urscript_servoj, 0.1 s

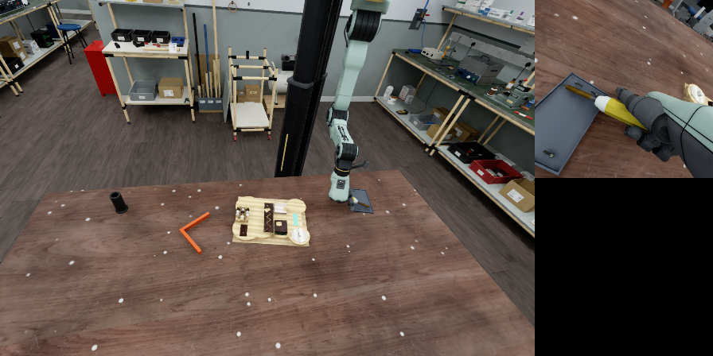R joints 62 2 100 1 -89 2, 297 -351 767, -16 37 -91, 41 -82 -41, 0, tips 80 114 95, 28 41 85, 7 38 70, -16 37 60. Torso joints 686. Base. Camera 407 -1215 1592, -37 64 -68, 82 57 9
servoj([1.0791, 0.0336, 1.7381, 0.0161, -1.5465, 0.0371])
rq_move(255)
set_thumb([0.080, 0.114, 0.095])
set_index([0.028, 0.041, 0.085])
set_middle([0.007, 0.038, 0.070])
set_ring([-0.016, 0.037, 0.060])
set_torso([0.686])
set_base([0.000, 0.000, 0.0000])

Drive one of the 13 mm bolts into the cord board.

servoj([1.0749, 0.0339, 1.7461, 0.0121, -1.5524, 0.0403])
set_thumb([0.079, 0.114, 0.096])
set_index([0.028, 0.041, 0.082])
set_middle([0.006, 0.042, 0.068])
set_ring([-0.016, 0.042, 0.058])
set_base([0.000, 0.000, -0.0004])
